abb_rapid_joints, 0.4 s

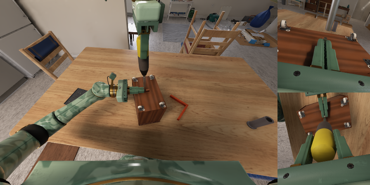R joints 124 13 -87 88 -108 123 -63, 440 -11 403, -1 0 -100, 99 13 -1, 37. L joints 38 33 -50 103 -68 46 -91, 440 -15 194, 5 -100 -2, -100 -5 0, 2. Torso joints 300. Base. Head 0 54. Camera 155 0 566, 59 0 -81, 0 -100 0
T_ROB_R: MoveAbsJ [124.2,12.9,-87.1,87.8,-107.6,123.2,-62.6], vmax, fine, tool0;
T_ROB_R: g_MoveTo 37.1;
T_ROB_L: MoveAbsJ [37.9,33.5,-50.0,102.6,-68.0,45.9,-90.9], vmax, fine, tool0;
T_ROB_L: g_MoveTo 1.9;
Set_torso [300.4];
Set_base [0.0,0.0,0.0];
Set_head [0.0,53.9];

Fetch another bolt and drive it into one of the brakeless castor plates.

T_ROB_R: MoveAbsJ [124.7,9.1,-89.0,85.4,-108.1,124.0,-62.7], vmax, fine, tool0;
T_ROB_R: g_MoveTo 0.0;
T_ROB_L: MoveAbsJ [37.8,33.5,-50.0,102.7,-68.0,45.9,-90.9], vmax, fine, tool0;
T_ROB_L: g_MoveTo 3.2;
Set_base [-0.2,0.0,0.0];
Set_head [0.0,53.8];
